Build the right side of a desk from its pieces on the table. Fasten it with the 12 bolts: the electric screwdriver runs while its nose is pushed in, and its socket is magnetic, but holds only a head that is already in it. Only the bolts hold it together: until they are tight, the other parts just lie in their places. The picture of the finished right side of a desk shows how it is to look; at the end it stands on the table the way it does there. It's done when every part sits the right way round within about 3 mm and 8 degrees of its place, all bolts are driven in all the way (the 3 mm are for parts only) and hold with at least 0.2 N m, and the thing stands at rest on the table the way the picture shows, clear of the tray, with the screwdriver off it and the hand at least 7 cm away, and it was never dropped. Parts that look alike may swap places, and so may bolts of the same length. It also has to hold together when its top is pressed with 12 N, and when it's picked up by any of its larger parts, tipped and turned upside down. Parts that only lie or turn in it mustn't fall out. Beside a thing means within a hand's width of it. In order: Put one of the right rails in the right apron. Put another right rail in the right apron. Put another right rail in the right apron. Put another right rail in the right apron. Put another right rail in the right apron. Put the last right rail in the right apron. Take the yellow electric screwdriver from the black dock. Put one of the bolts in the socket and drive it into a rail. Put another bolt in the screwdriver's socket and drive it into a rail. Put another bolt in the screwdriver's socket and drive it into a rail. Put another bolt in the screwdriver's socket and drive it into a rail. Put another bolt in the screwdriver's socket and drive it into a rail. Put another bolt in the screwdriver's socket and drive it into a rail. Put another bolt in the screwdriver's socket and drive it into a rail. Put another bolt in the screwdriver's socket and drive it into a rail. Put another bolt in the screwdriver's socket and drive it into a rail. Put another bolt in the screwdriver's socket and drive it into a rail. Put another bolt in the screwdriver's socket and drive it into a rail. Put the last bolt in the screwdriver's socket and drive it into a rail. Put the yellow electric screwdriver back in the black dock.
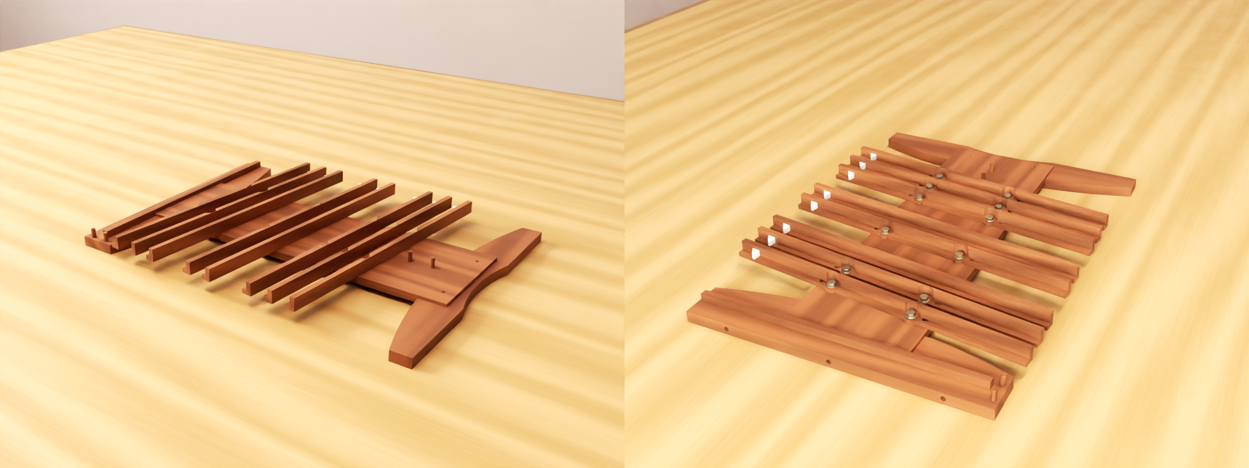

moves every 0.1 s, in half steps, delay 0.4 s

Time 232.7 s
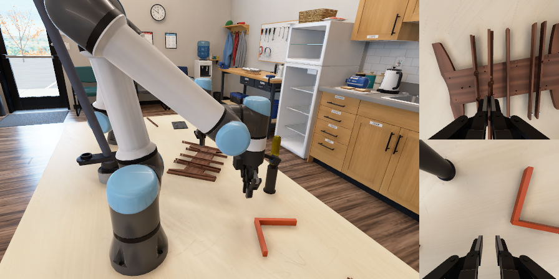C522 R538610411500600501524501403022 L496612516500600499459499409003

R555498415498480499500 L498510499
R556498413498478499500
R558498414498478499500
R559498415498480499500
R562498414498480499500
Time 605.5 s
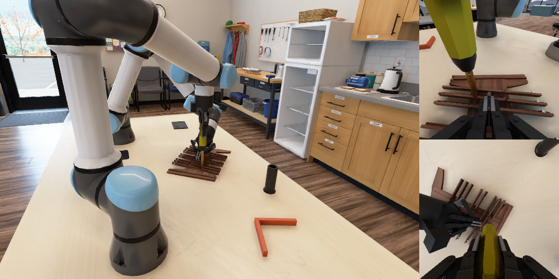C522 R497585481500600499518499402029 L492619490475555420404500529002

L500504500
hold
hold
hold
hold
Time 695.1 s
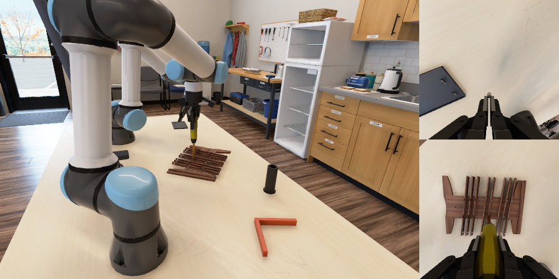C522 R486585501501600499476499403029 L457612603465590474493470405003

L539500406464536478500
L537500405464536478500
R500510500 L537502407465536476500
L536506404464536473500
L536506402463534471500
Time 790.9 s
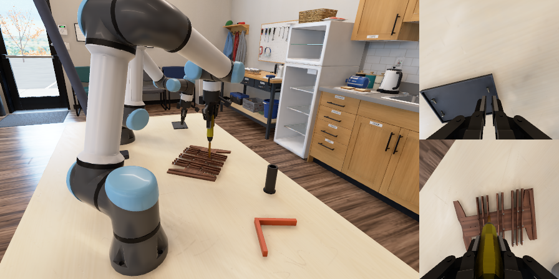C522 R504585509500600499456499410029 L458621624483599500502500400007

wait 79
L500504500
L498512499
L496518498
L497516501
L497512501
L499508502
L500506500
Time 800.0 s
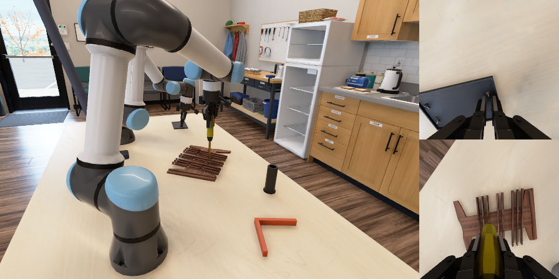C522 R504585509500600499456499410029 L457625624483599500502500400008

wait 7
L502502501
L504500502
hold
hold
hold
hold
hold
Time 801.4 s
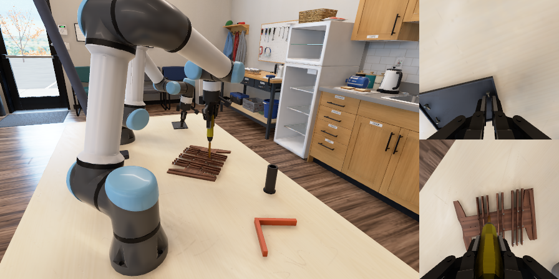C522 R504585509500600499456499410029 L457625624483599499501500400008

hold
hold
hold
hold
hold
hold
hold
hold
L502500501
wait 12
L500502500500500500492
hold
hold
hold
hold
hold
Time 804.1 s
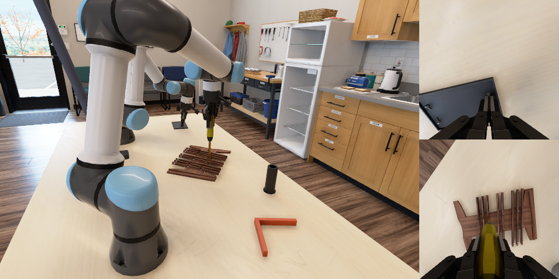C522 R504585509500600499456499410029 L457625624483599500502500400000

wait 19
L500500500
L503488499
L503470497500498500514
L494456493500486504508
L481454489497470512500
L474468491496466514500
L472490490498470514500
L475514491498482510500
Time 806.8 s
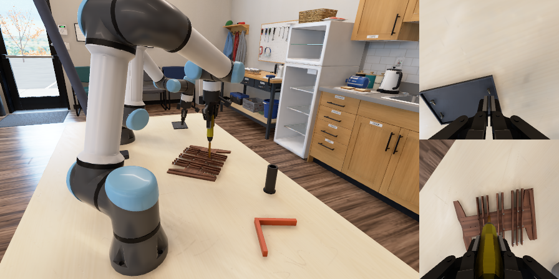C522 R504585509500600499456499410029 L458621624483599500504500400015

L483530495
L488532497
L492524499
L496510500
hold
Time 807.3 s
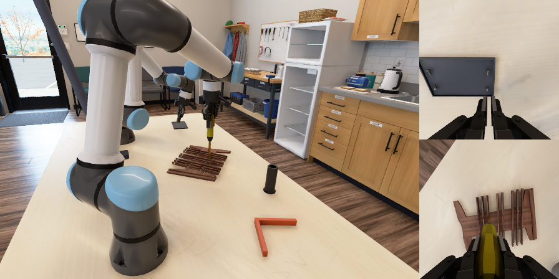C522 R504585509500600499456499410029 L451617621474596493527500404006

hold
hold
hold
hold
hold
hold
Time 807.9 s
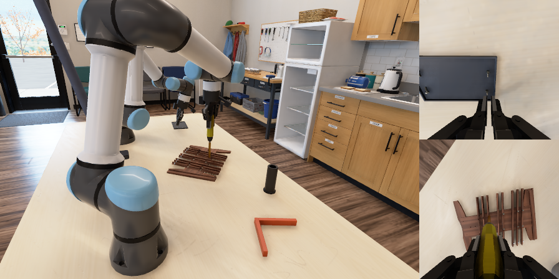C522 R504585509500600499456499410029 L450621621474596493527500404006

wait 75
L498502499500498500500
L493510501500494500500
L488516501500490500500
L489514500500492500500
L494510499
L497508501
L499506502
L504504502
L508502501
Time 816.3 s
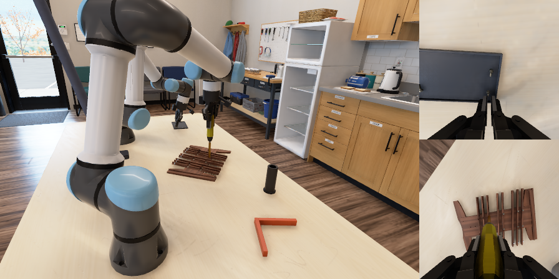C522 R504585509500600499456499410029 L448624621474596491532500405006

L510500502
L510500502
L510500502
L508502501
L508502501
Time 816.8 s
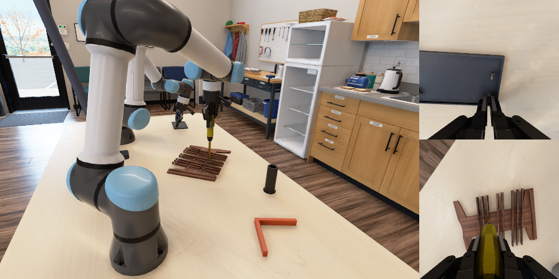C522 R504585509500600499456499410029 L448625622474596491532500405005

L507500503
L505500502
hold
L498500499
L496500498
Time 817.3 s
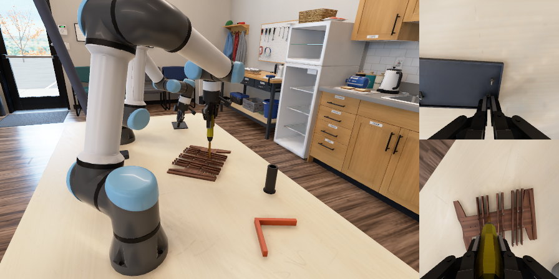C522 R504585509500600499456499410029 L451625622474596491532500405005

hold
L498502499
hold
L499502497
hold
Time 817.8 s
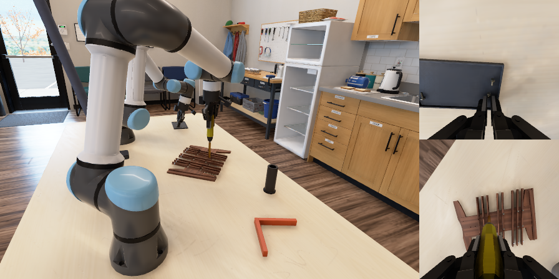C522 R504585509500600499456499410029 L451625623475596491532500405005

hold
hold
hold
hold
hold
hold
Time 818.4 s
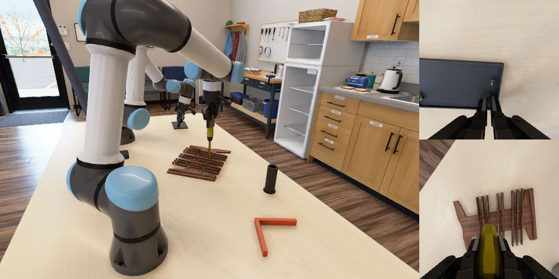C522 R504585509500600499456499410029 L451626623475596491532500405005

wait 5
L500500500500500500494
hold
hold
hold
hold
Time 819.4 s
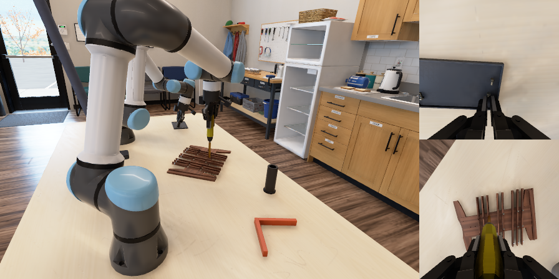C522 R504585509500600499456499410029 L451626622475596491532500405005

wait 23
L500498500
L504484502
L507464503
L508442497
L508432486497502501500
L517450457485520500500
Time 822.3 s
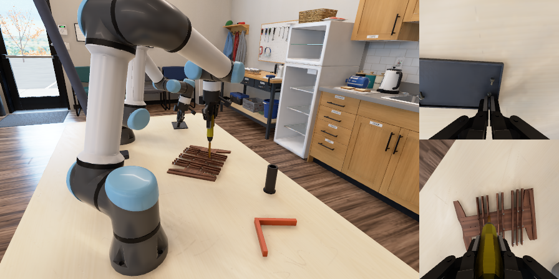C522 R504585509500600499456499410029 L451625622474596491532500405002

L529478425469542497500
L537494405461552494500
L541500402458552490500
L542502398458552486500
L542504398459550484500
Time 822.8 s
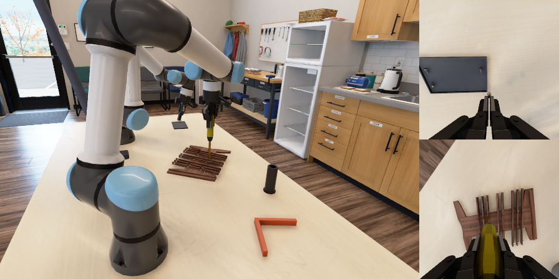C522 R504585509500600499456499410029 L454612616474596487521493403002

L541504398460548482500
L541502398458548481500
L541502402459546478500
L541508402458546475500
L541508402457544473500
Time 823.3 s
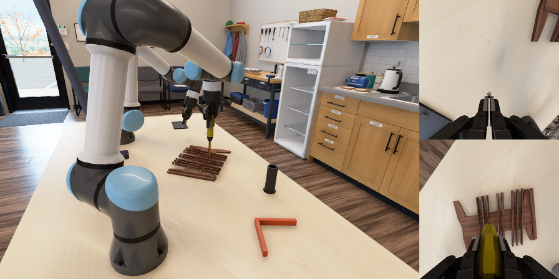C522 R504585509500600499456499410029 L465611589472590467472460413002

L541506402458542471500
L543504401459540469500
L543504401460540467500
L542502400459538464500
L540500400460536463500
